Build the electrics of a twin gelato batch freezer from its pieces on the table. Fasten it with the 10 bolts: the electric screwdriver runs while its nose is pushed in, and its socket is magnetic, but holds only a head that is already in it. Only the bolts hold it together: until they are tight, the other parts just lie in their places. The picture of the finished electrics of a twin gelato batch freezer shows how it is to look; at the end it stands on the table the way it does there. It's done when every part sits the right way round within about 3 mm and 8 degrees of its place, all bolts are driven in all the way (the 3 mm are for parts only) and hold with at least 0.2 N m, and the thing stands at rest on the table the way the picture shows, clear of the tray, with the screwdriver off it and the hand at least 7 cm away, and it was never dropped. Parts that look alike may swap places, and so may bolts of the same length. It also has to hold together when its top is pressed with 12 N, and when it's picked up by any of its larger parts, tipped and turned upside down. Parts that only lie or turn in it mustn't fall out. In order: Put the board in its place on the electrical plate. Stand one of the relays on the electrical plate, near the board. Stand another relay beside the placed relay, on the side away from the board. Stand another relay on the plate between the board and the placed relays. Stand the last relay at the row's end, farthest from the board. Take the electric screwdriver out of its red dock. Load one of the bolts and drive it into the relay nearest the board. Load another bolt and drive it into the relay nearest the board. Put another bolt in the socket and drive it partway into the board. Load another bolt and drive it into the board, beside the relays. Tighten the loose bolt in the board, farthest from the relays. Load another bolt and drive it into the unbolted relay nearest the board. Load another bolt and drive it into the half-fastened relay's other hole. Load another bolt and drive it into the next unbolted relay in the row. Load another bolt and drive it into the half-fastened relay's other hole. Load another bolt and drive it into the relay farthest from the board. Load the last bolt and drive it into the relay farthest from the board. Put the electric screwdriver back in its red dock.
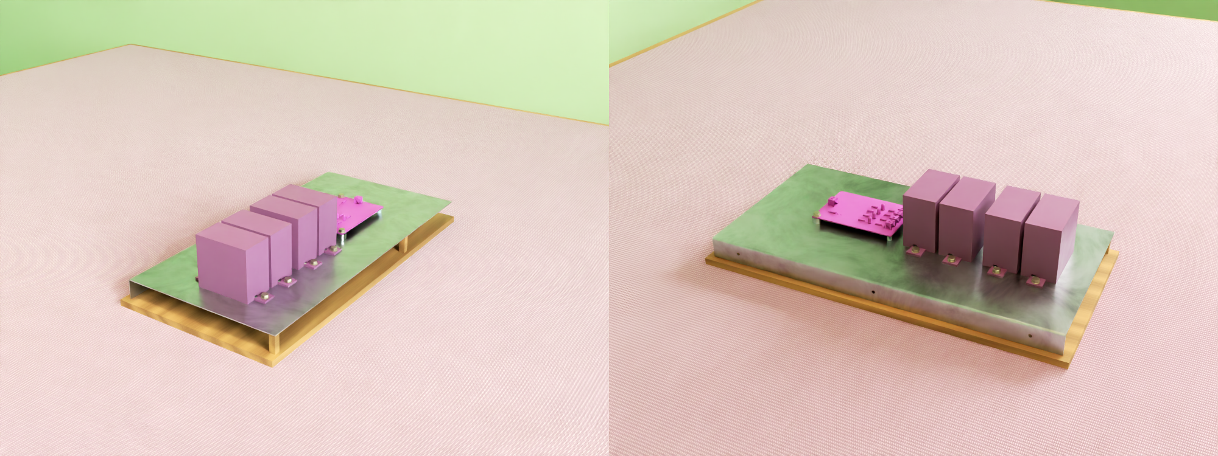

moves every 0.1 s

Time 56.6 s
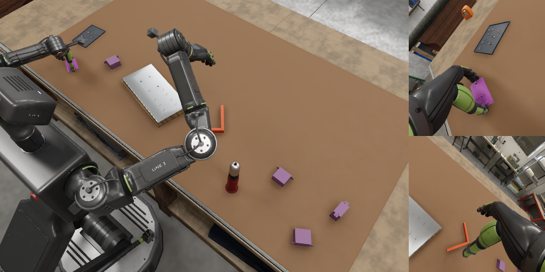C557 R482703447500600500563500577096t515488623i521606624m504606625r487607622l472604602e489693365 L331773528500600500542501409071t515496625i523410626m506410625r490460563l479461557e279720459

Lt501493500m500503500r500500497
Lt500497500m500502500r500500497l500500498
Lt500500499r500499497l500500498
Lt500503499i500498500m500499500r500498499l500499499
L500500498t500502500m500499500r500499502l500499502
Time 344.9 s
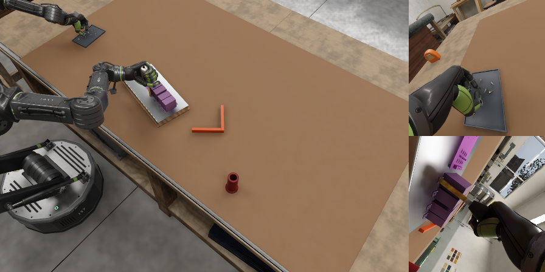C557 R445741465586510449550509586000t536564603i519535572m506534572r491530568l480529566e399702400 L339772581521598501485505401000t517464606i518442608m507457574r490460566l479461560e249709560

R498494499
R498488498i502508482r499510480
R497480497
R497473497l499510482 L498498499500500500500
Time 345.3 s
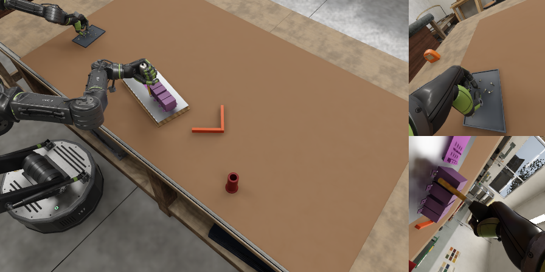C557 R445735464586509449550509586000t536564603i520535572m506534572r491530568l480529566e399701398 L339772581521598501485505401000t517464606i518442608m507457574r490460566l479461560e249708560

R497470498e498489494
R498475499
R499483499
R499490499
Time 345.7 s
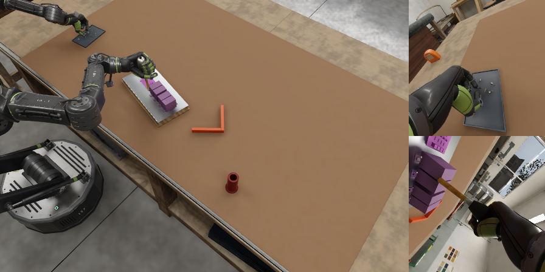C557 R444727464586509449550509586000t536564603i520535572m506534572r491530568l480529566e398698396 L339772581521598501485505401000t517464606i518442608m507457574r490460566l479461560e250708560

hold
R498498500
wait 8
Rt498510493
Rr498510480
hold
Rm499507480
hold
Rl500511482
Rm500507480
hold
Rr499510480l499510482
Rt498510494
hold
hold
hold
hold
Rt497510494l499510482
Rr500510481
hold
Ri501508483
hold
hold
hold
Rm501507480
hold
hold
Rr499510480
Rl498510482
Rm500507480
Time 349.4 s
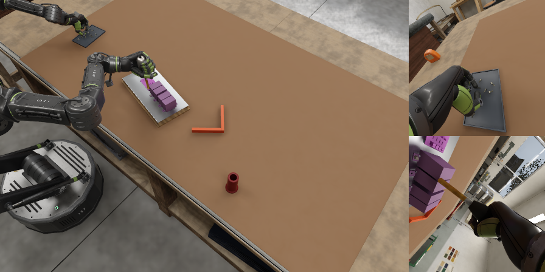C557 R444727464586509449550509586000t536564603i520535572m506534572r491530568l480529565e398698396 L339772581521598501485505401000t517464606i518442608m507457574r490460566l479461560e249708560

hold
Rl499510482
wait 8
Rr498510481
hold
hold
hold
Ri502508482
Rm500507481r499510481 L499499500
hold
L500501500500499500500
Rt498510494 L502502500500498500500
L502502499500498500500
L502502499500498500500
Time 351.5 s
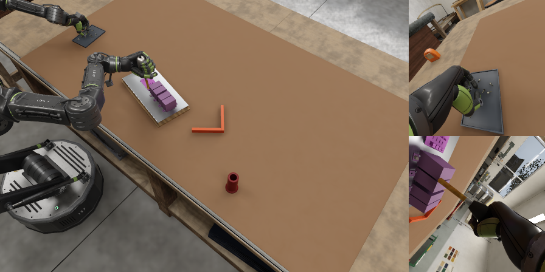C557 R444727464586509449550509586000t536564603i520535572m506534572r491530568l480529565e398698396 L340773581521598502487504401000t517464606i518442608m507457574r490460566l479461560e251709559

L502503499500498499500
L502503499500498499500
L502503499500498500500
L502502500500498500500
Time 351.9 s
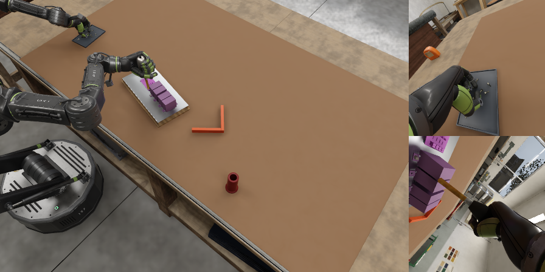C557 R444727464586509449550509586000t536564603i520535572m506534572r491530568l480529565e398698396 L341775581521598502489504401000t517464606i518442608m507457574r490460566l479461560e253710559

Rr500510481 L501502500
L500502500
L499502500
L498502500
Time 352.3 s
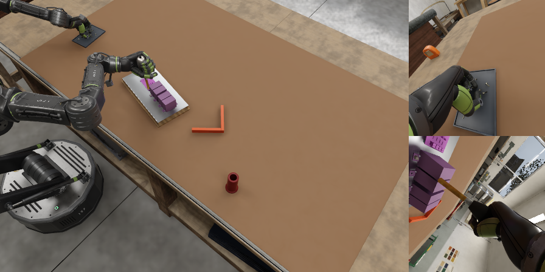C557 R444727464586509449550509586000t536564603i520535572m506534572r491530568l480529565e398698396 L342776581521598502491504401000t517464606i518442608m507457574r490460566l479461560e254711559

Rm499507480 L498502499
Rl500511482 L499502499
Rt498510493 L499502499
Rr499510481 L499502499
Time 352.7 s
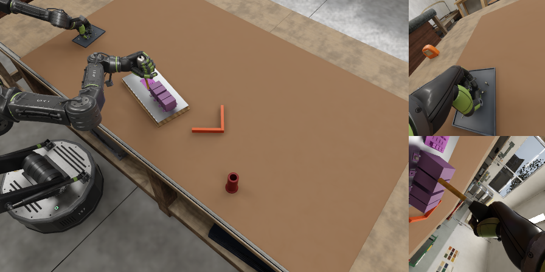C557 R444727464586509449550509586000t537564603i520535572m505534572r491530568l480529566e398698396 L342777580521598502491504401000t517464606i518442608m507457574r490460566l479461560e254712559

Rl499510482 L499503500
L499499500
Rt497510494i501508483m500507481
Rl499510482 Lt500501501
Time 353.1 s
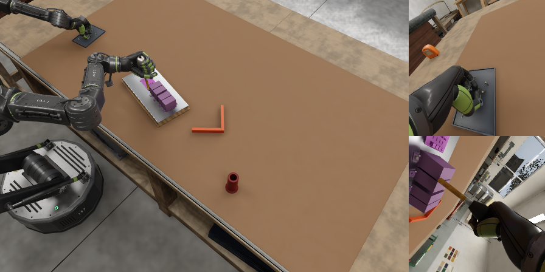C557 R444727464586509449550509586000t536564602i520535572m505534572r491530568l480529566e398698396 L342777580521598502491504401000t517464606i518442608m507457574r490460566l479461560e255712559

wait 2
Lt500501501
hold
L499499499
L499499498
L499501498
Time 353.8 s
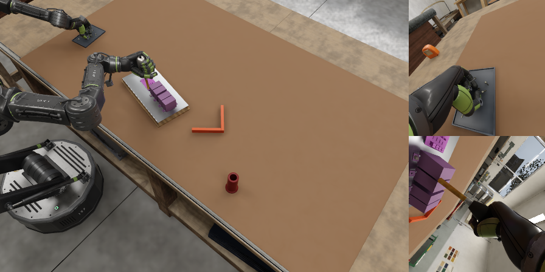C557 R444727464586509449550509586000t536564603i519535572m505534572r491530568l480529566e398698396 L342777580521598502491504401000t517464606i518442608m507457574r490460566l479461560e255712559

L499503498
Rm501507481l498510482 L499503498
L499503499t501502502
Rr498510480 Lt500498502i500505500
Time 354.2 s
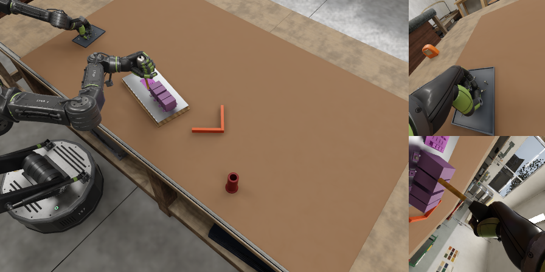C557 R444726464586509449550509586000t536564603i519535572m506534572r491530568l480529565e398698396 L342778580521598502491504401000t517463605i518442608m507457574r490460566l479461560e255712558

Rl499510482 Lt500498501
Ri502508483 Lt500498501i501505500
Lt500498501i500504500
Lt500498501
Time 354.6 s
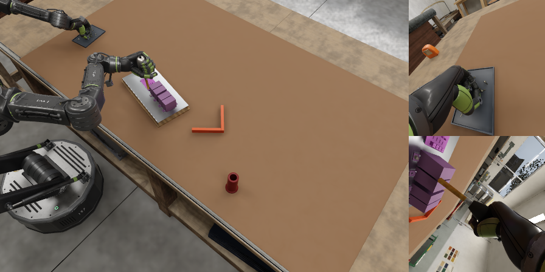C557 R444727464586509449550509586000t536564603i520535572m506534572r491530568l480529565e398698396 L342778580521598502491504401000t517461605i519447608m507457574r490460566l479461560e255712558

Rr499510481 Lt500501500i500501499
Rm500507480 Lt501499499i501503498m500500498r500500498l500500498
Lt501498498i501504497m500500497r500500497
Lm500500497r500500497l501500497
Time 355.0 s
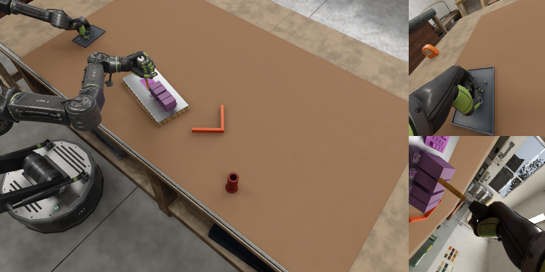C557 R444727464586509449550509586000t536564603i520535572m506534572r491530568l480529565e398698396 L342778580521598502491504401000t518461605i519448607m507456572r490460564l479461558e255712558

Lm500500497r500500497
Li500503499m500500497r500500497l501499497
Lm500500497r500500497
Lm500500497r500500497l500500498
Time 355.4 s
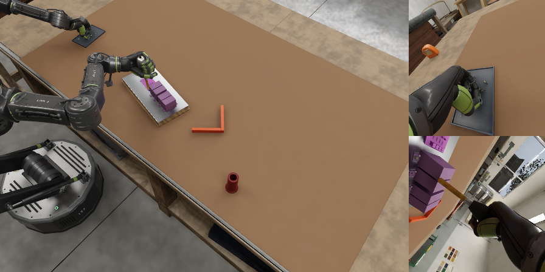C557 R444727464586509449550509586000t536564603i520535572m506534572r491530568l480529565e398698396 L342778580521598502491504401000t518461605i519448607m507456568r490460560l479460554e255712558

Lm500500497r500499497l500500498
R497497502501500501500 L498501499t501496499i501504498m500500497l500500498
R495497506503499503500l499511482 L499499499m500500497r500499498l500499498
R490495514506498506500r500510481 L500493498499501500500m500499498r500499498
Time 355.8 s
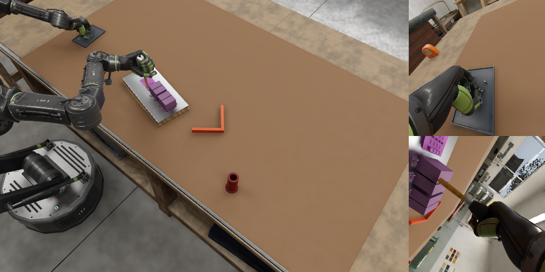C557 R443726466586512450549508587000t536564603i520535572m506534572r491530568l480529566e398698396 L342778579521598502491504401000t518461605i520448607m507456564r490459557l479460552e255712558

R485493521510497509500m499507481 L502484496497504500500m500499498l500499499
R480494527512497511500 L505476493495507499500t500496498r499499499l500499499
R478498530513496512500 L508472488493511499500r499498499
R478502531514496513500 L511472485491514499500
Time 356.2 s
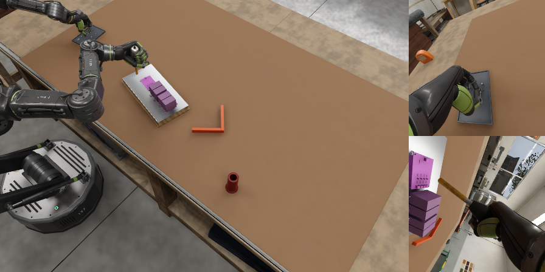C557 R435727478584534459544500590000t536564603i520535572m505534572r491530568l480529566e399696402 L345768575521597491478496403000t518461605i520448607m507455563r490457556l478458551e253709559

R479505531514496513500e502496518 L513474484490515498500e499488501
R478506533514496513500m500507481 L514476485490515497500
R477506536514496513500r499510481 L514477485490515496500
R476506536514496513500 L513478484489515495500
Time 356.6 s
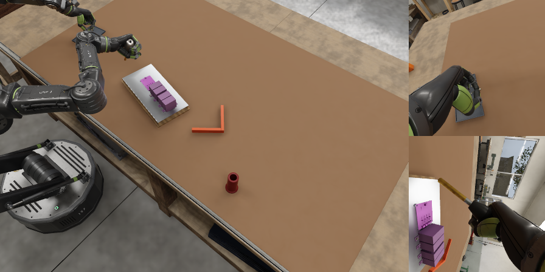C557 R426731493577557472540490591000t536564603i520535572m505534572r491530568l480529566e400696410 L352758568521594472456483412000t518461605i520448607m507455563r490457556l478458551e253705559

R475505537514495513500 L512475486489515494500
R474505537514495513500e499502520 L511476486490514494500
R474506537514496513500i501508482l499510482 L511479486491513495500e505500499
R474508537514496513500 L508483488493510496500
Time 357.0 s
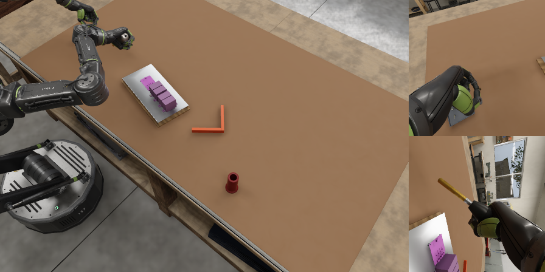C557 R416735508568573488537480591000t536564603i520535572m505534572r491530568l480529565e399697419 L356750562521587456440476424000t518461605i520448607m507455563r490457556l478458551e254705559

R474509538514496513500 L506485492495506496500
R473511538514496513500 L503494494497504498500
R472509538513496512500
R472508535511496510500e496510523
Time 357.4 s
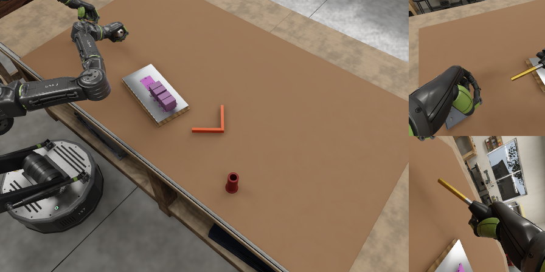C557 R404740526553585507537470588000t536564603i519535572m505534572r491530568l480529565e398702429 L359746559520584450434475429000t518461605i520448607m507455563r490457556l478458551e255705559

R473507531510497508500m501507481
R477507525507498506500
R481509519504498504500
R486506514503499502500
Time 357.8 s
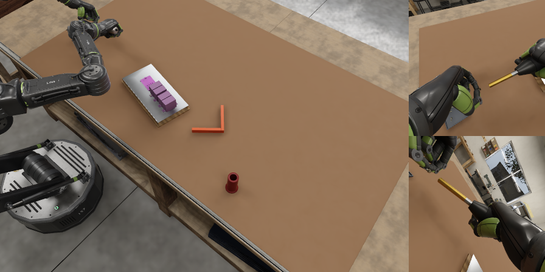C557 R393745538544588518537464586000t536564603i519535572m506534572r491530568l480529565e396706438 L358746559520584450434475429000t518461605i520448607m507455563r490457556l478458551e255704559

R490504508502500501500i502508483l498510482
R494501503m500507481r498510481
hold
R499498499 L499498499
Li500503499
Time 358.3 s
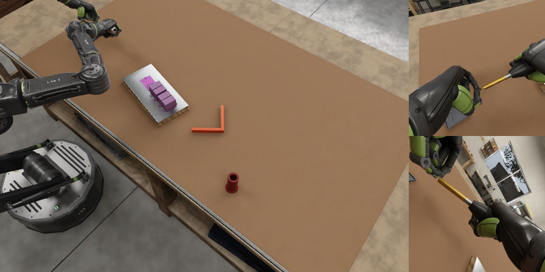C557 R391746540544588519537463585000t536564603i520535572m506534572r491530568l480529565e395708440 L358746559520584450434475429000t518461605i520448607m507455563r490457556l478458551e255704559

Rr499510481l499511483
Lt501493496i501506497m500500501r500500501l500500501
Lt502488492i502510493
Lt502486491i502512492
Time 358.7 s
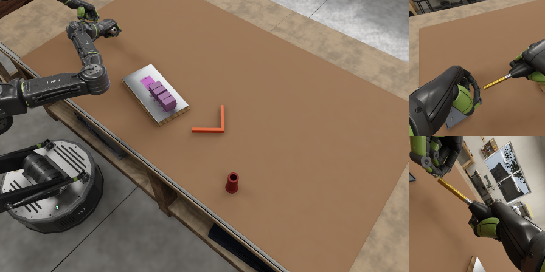C557 R391746540544588519537463585000t536564603i520535572m506534572r491530568l480529566e395708440 L358746559521584450434475429000t518461605i519448608m507455563r490457556l478458551e255704559

Lt502485491i502513492r500500499l501500500
Lm500500499
Li502513491l500500499
Lt502485490
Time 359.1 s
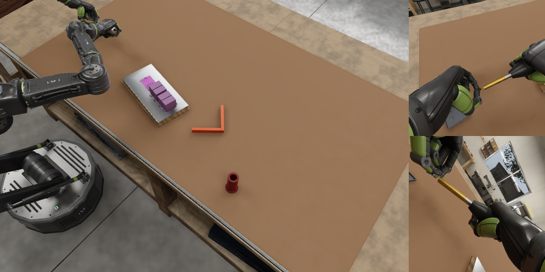C557 R391746540544588519537463585000t536564603i520535572m506534572r491530568l480529566e395708440 L358746559521584450434475429000t518460606i520449608m507455563r490457556l478458551e255704559

hold
hold
hold
hold
Rr500510481
hold
hold
hold
hold
Rr499510481
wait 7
Rm499507481
R499499500
R498499501
R497499502m500507481
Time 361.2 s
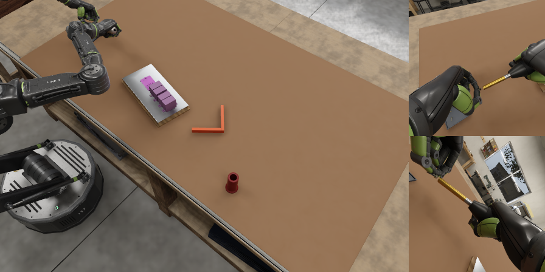C557 R391746540544588519537463585000t536564603i520535572m505534572r491530568l480529566e395708441 L358746559521584450434475429000t518460606i519449608m507455563r490457556l478458551e255704559

R497499502
R497499502 Li503513491
R497499501
R497499501
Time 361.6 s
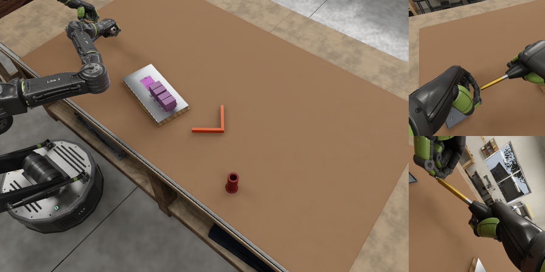C557 R390747542544588519537463585000t536564603i520535572m505534572r491530568l480529566e394709442 L358746559521584450434475429000t517460606i519449608m507455563r490457556l478458551e255704559

R497500500
R497500500
R496500501r498510481
R495500502
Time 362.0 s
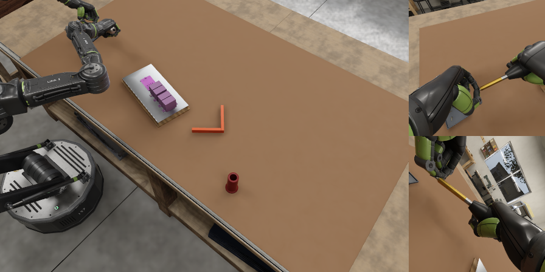C557 R390747542544588519538463585000t536564603i520535572m505534572r491530568l480529566e394709443 L358746560520584451434474429000t517460606i519449608m507455562r490457556l478458551e255704559

R495501502t498510494i502508482
R495501502r499510481
R494501502
R494501502m501507481
